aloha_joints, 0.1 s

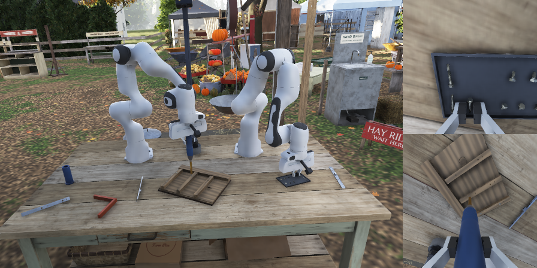R joints 6 -8 43 139 7 46 14, 374 -4 245, 1 0 -100, 50 -87 0, 32. L joints -34 20 1 157 -6 3 -189, 377 559 16, 0 0 -100, 32 -95 0, 10. Camera 1645 69 798, -93 -1 -38, 1 100 -5
[-0.599, 0.349, 0.015, 2.748, -0.100, 0.044, -3.306, 0.12, 0.100, -0.136, 0.746, 2.431, 0.122, 0.809, 0.236, 0.40]

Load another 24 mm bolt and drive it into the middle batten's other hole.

[-0.599, 0.349, 0.015, 2.748, -0.100, 0.044, -3.306, 0.04, 0.098, -0.121, 0.751, 2.434, 0.110, 0.795, 0.247, 0.00]
